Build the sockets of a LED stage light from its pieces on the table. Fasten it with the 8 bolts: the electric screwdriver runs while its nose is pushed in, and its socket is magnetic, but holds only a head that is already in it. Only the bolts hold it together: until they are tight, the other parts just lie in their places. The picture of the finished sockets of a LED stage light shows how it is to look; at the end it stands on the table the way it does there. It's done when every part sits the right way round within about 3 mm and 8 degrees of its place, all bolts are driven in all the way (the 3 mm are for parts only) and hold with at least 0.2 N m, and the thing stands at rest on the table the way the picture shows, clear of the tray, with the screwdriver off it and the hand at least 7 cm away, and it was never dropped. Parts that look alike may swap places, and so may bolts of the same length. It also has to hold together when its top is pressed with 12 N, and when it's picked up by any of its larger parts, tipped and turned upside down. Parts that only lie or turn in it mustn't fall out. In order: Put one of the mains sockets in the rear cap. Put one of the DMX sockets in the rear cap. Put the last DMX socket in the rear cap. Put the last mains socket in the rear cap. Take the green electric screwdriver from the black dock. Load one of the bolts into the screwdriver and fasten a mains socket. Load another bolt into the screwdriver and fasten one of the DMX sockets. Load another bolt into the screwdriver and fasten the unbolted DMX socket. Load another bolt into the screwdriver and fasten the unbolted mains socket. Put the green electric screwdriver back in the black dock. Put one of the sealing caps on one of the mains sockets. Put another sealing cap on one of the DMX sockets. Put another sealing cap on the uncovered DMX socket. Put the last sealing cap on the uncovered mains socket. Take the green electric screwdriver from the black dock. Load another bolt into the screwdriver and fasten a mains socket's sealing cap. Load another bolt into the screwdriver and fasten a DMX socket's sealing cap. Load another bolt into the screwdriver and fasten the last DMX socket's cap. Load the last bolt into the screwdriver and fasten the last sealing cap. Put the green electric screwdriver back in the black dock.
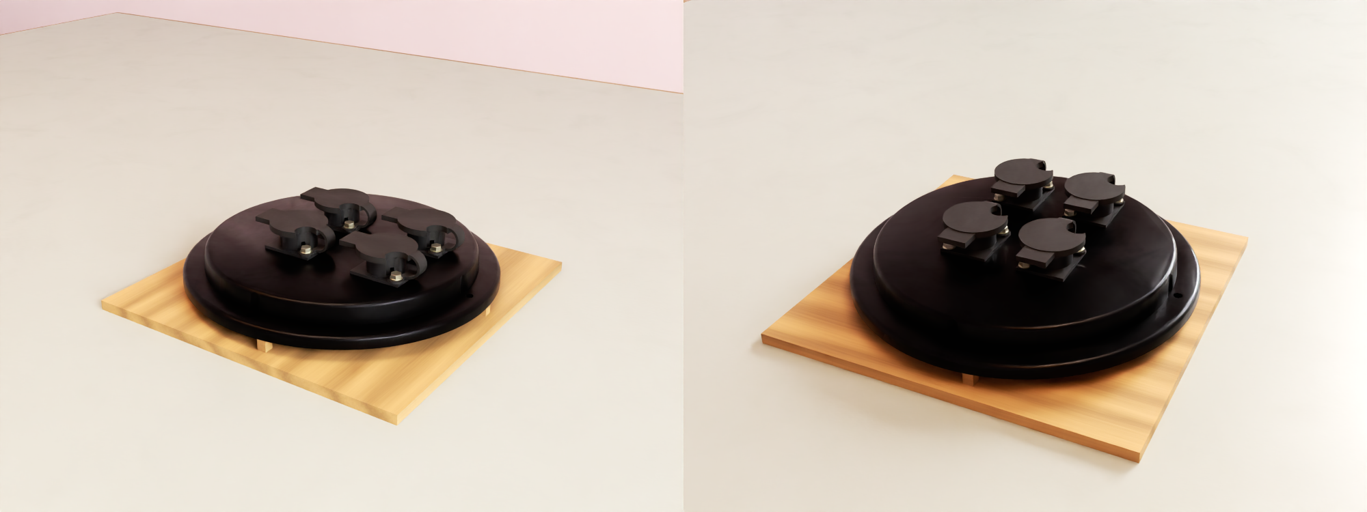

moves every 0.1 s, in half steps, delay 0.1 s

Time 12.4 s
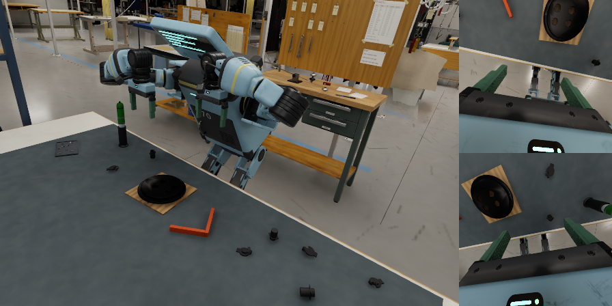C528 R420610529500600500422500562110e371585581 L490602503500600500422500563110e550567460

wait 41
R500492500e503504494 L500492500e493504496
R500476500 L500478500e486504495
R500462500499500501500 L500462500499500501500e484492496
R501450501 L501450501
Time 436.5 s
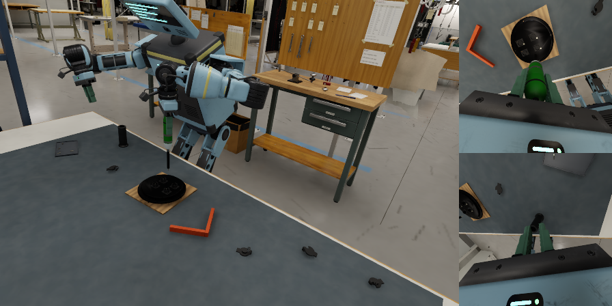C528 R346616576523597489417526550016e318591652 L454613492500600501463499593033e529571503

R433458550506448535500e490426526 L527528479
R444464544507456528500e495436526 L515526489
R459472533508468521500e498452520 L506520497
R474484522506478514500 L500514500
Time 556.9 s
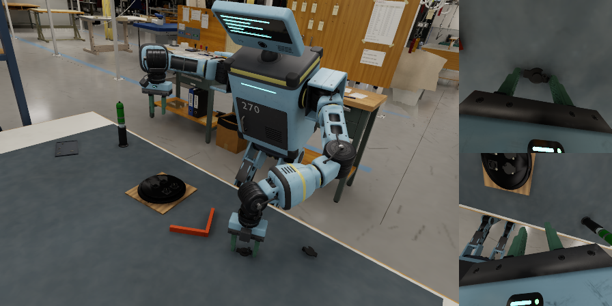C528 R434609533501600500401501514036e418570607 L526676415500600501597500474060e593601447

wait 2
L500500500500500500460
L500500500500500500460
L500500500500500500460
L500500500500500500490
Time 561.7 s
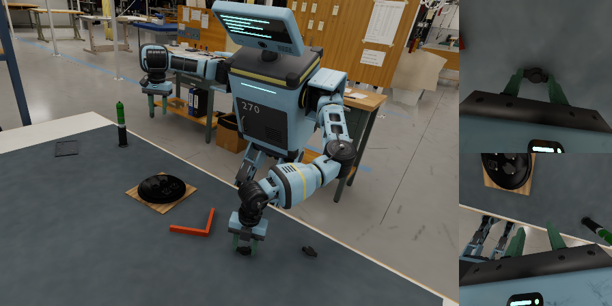C528 R434609533501600500401501514043e418570607 L526673415500600501597500474048e594600446

R509506490492502490500 L497446506501492501500
R520512481488504484500 L495440509504486504500
R531518466480506474500 L489442517509472508500
R540524456473508464500 L481450526515456513500
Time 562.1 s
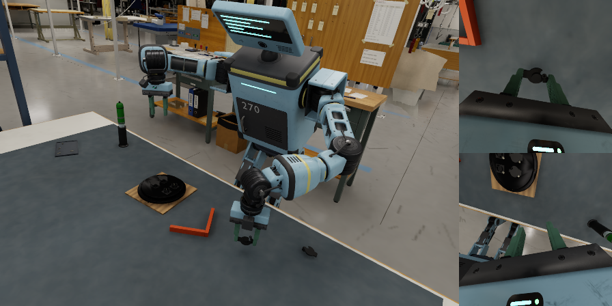C528 R438611529511599493402512515043e418572608 L525661416498600503598503482048e598595445

R549530447467508453500 L476464538522440517500e521496498
R555534442464510448500 L472472545529426519500
R560532438462510444500 L471476549535420515500
R561528436462508441500 L468478552542420514500
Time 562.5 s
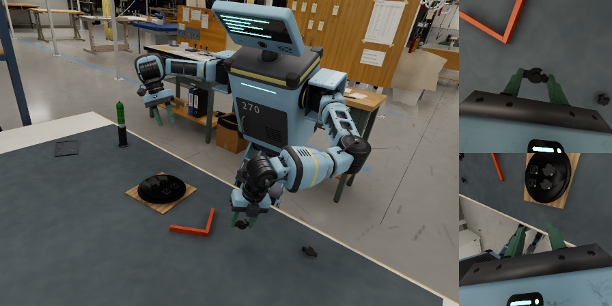C528 R449618517543585468414549514043e418582612 L520653425481597515593514533048e603596445

R560524438463508442500e507554501 L468480552547422511500
R558524442465508441500 L469480555551424506500
R555522442465506441500 L470478557555426505500e523514505
R554522441466506442500 L471480555559428500500
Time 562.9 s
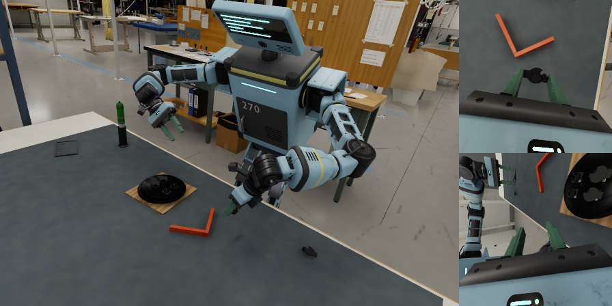C528 R462623504570547447445583500043e420597610 L513648437461586531557497582048e608600446

R554518441471506449500 L471478552564432499500
R553516445475504456500e546610461 L471476549566436496500
R549512455482502467500e552600464 L472476548569440493500
R542508466488502478500 L471476549573444491500
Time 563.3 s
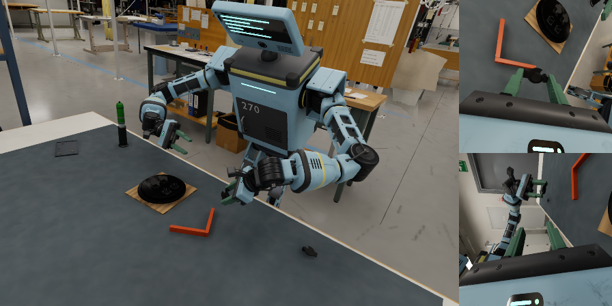C528 R474627492579507439478596483043e429619601 L507643449443569545511452587048e612604448

R533502476494500489500e532546477 L470474551576450488500
R523502483498500496500 L471476549579454485500
R514500491 L472474548580460484500e503520508
L474476546583464484500
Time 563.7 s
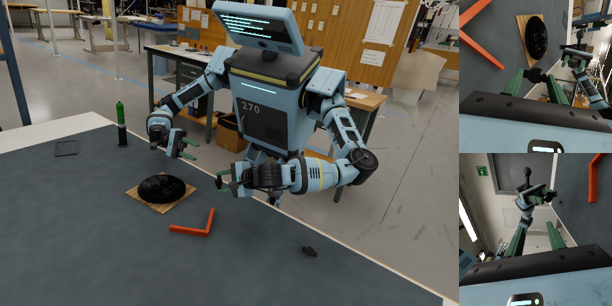C528 R480628487579499439485597479043e434626598 L500638460430546554476413544048e613609450

L475476548585470481500
L475476548585476481500
L474476546584482479500e491528513
L472476545580488481500e485538519
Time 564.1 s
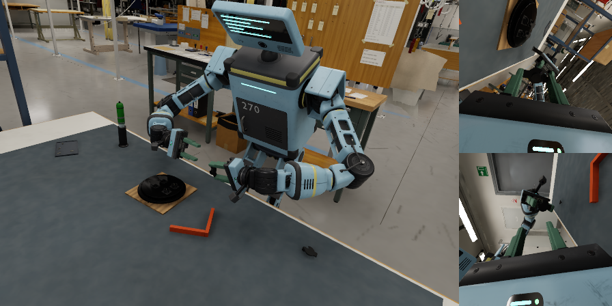C528 R480628487579499438485597479043e434626598 L495632470423520560459412477048e612616453

L472480539566492484500e481552529
L473484535552496488500e479552532
L480488525535498491500e483538525
L485492516518500495500
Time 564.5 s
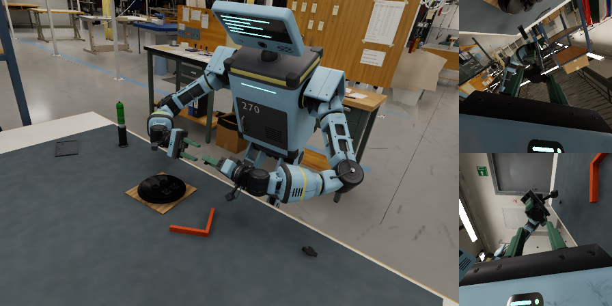C528 R480628487579499438485597479043e434626598 L489628479421500561452437439048e608626459

L492496509507500498500
hold
hold
hold
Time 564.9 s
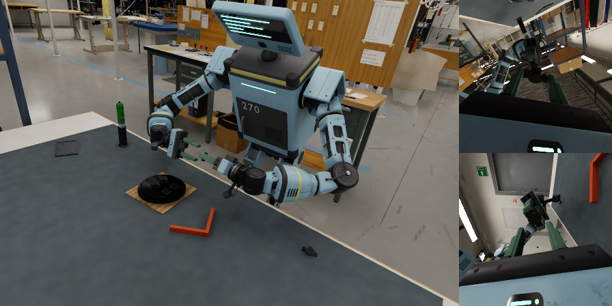C528 R480628487579499438485597479043e434626598 L487627480421498561451441435048e607626460

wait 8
R503500497
R510500492
R518502486499502501500
R525502482
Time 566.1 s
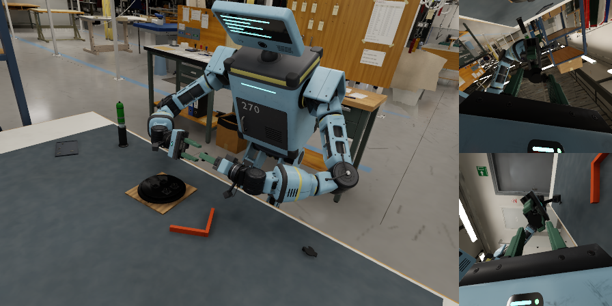C528 R482628485578499438484596479043e434626596 L487627480421498561451441435048e607626460

R529502480
R526500480501502501500
R520498484
R515498489
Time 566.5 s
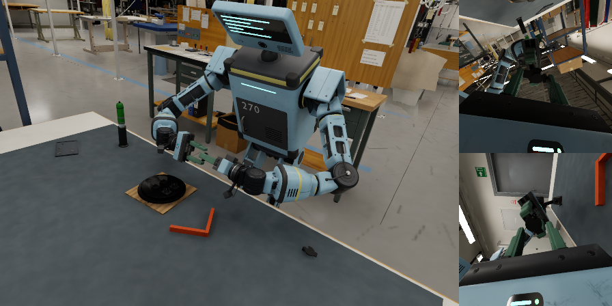C528 R488628481578500437483596479043e436627592 L487627480421498561451441435048e607626460

R508500494
hold
hold
R500500500500500500460
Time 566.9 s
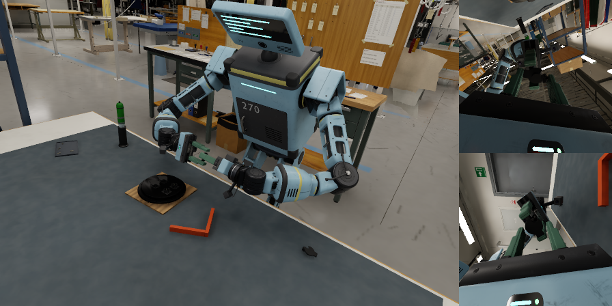C528 R489628480578500437483596479043e436628591 L487627480421498561451441435048e607626460

R500500500500500500460
R500500500500500500464
hold
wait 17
L500498500501500501514
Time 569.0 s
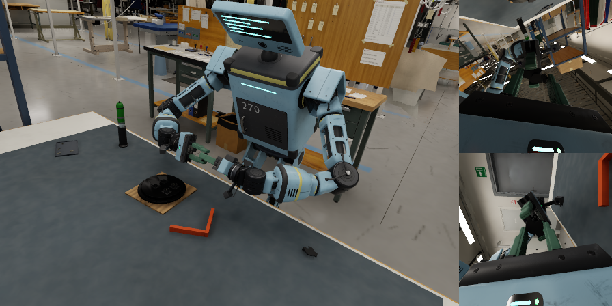C528 R489628480578500437484596479032e436628591 L487627480421499561451441435048e607626460

hold
hold
hold
L501502499
L510502492
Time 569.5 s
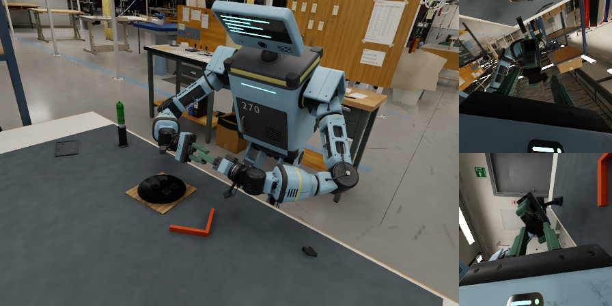C528 R489628480578500437483596479032e436628591 L487627480421498561452441435062e607627460

L519500485497500500500
L532498477491500498500
L541496470481500497500
R500500500499500501500 L552494464469502496500
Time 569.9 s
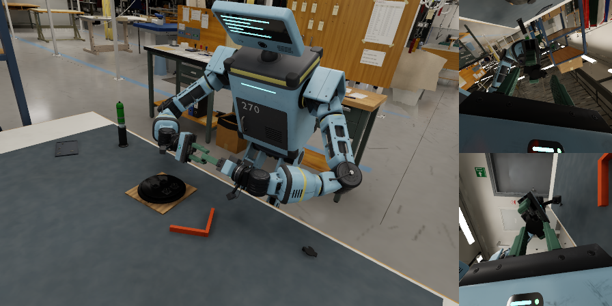C528 R489628480578500437484596479032e436628591 L493627476421502561451439438062e613623458

R496502499500500506500 L558492461456504492500
R489508498501500514500 L559488465444508490500
R483514498501498525500 L558482469436514487500
R476520497502496540500 L557480468433518485500
